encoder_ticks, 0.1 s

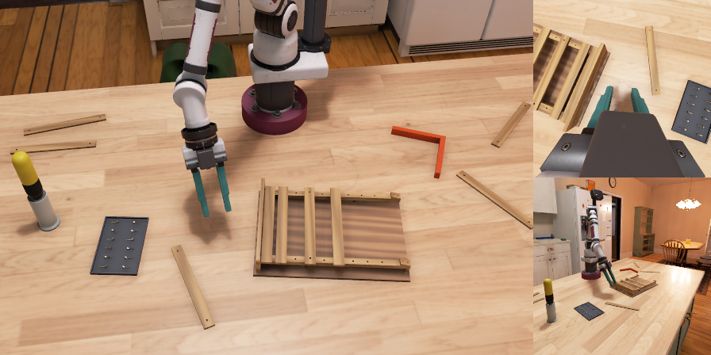R joints 37 29 121 59 28 -111, 382 -174 96, 47 11 -88, 13 -99 -6, 34. Camera 1131 -171 995, -67 9 -74, 13 99 0
2468,2377,3430,2718,2364,789,34

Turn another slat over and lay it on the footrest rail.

2587,2442,3387,2813,2479,486,34
